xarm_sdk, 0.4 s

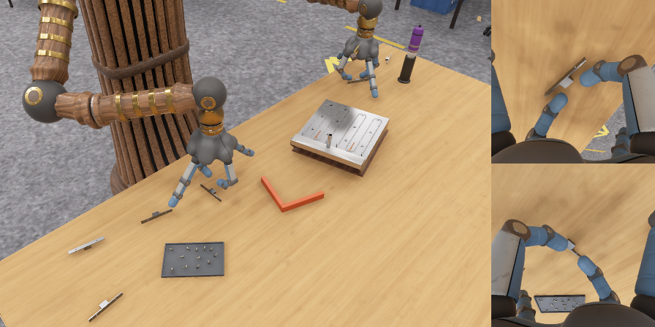R 597 -235 799, 0 -1 -100, 100 2 0, 28, tips 0 -24 163, 143 0 160, 0 24 163, -143 0 160. L 515 550 766, -1 0 -100, -45 -89 0, 33, tips 0 26 163, 145 0 158, 0 -26 163, -145 0 159. Base. Camera 1263 -748 1630, -53 51 -68, 69 73 0
right.set_servo_cartesian([597.4, -235.0, 799.1, 179.9, 0.6, 91.3])
right.set_gripper_position(124)
right.move_thumb(0.0, -24.3, 163.0)
right.move_index(143.4, -0.1, 159.9)
right.move_middle(0.0, 23.8, 162.6)
right.move_ring(-143.4, -0.1, 159.9)
left.set_servo_cartesian([515.5, 549.9, 765.5, -180.0, 0.4, -26.6])
left.set_gripper_position(142)
left.move_thumb(0.0, 26.3, 163.1)
left.move_index(145.4, 0.0, 158.2)
left.move_middle(0.0, -25.9, 162.9)
left.move_ring(-144.9, 0.0, 158.6)
base.move(0.0, 0.0, 0.0)

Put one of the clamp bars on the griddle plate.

right.set_servo_cartesian([597.5, -234.9, 799.0, 179.9, 0.6, 91.3])
right.set_gripper_position(127)
right.move_thumb(0.0, -24.2, 163.1)
right.move_index(147.1, -0.1, 156.4)
right.move_middle(0.0, 24.4, 163.4)
right.move_ring(-147.1, -0.1, 156.4)
left.set_servo_cartesian([524.7, 545.3, 763.8, -179.9, 0.3, -26.6])
left.set_gripper_position(143)
left.move_thumb(0.0, 26.4, 163.1)
left.move_index(146.8, 0.0, 157.6)
left.move_middle(0.0, -26.1, 162.8)
left.move_ring(-146.4, 0.0, 158.1)
base.move(0.0, -0.1, 0.0)
